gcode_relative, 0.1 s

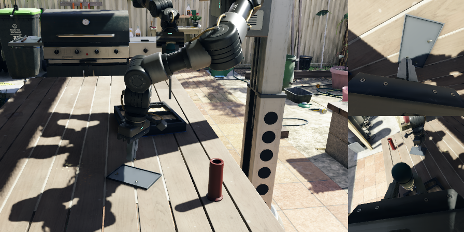R 331 159 309, 2 77 -64, 100 -3 0, 36. L 472 491 58, 13 -7 -99, 51 86 1, 2. Base. Camera 408 1458 543, -7 -94 -34, -100 7 2

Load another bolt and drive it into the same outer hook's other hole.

T1 G91 G1 X4.4 Y17.3 Z4.9 A0.0 B0.0 C0.0 S26.5
T2 G91 G1 X-6.0 Y-12.4 Z2.5 A-0.1 B-4.0 C-8.8 S4.8
